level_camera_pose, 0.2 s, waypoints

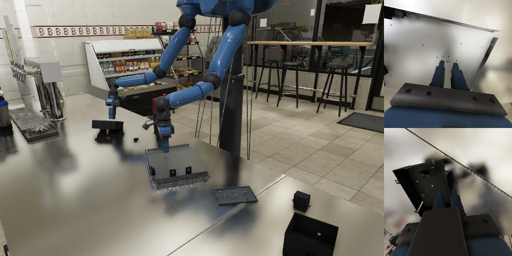R -550 524 1656, -7 93 -35, 17 36 92, 20. L -142 530 1144, 0 100 -1, -26 1 96, 20. Base. Camera 597, -1 35 94, 100 3 0
R362631664493593465517536592020 L464632536500600499474501596020 B500500500

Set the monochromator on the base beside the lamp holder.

R362634663
